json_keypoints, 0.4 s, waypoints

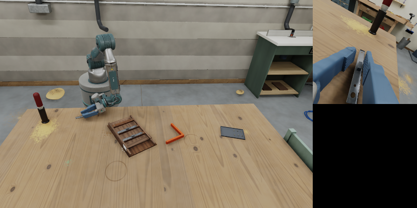R 491 -54 786, 24 -92 -32, -95 -29 10, 22. Base. Camera 1668 285 1654, -82 12 -56, 12 99 3
{"arm": {"points": [461.2, 55.7, 824.6, 510.5, -48.1, 784.3, 470.7, -60.2, 788.4]}, "base": [0.0, 0.0, 0.000]}

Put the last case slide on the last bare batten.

{"arm": {"points": [461.2, 56.0, 820.9, 510.4, -47.8, 780.6, 470.6, -59.9, 784.6]}}
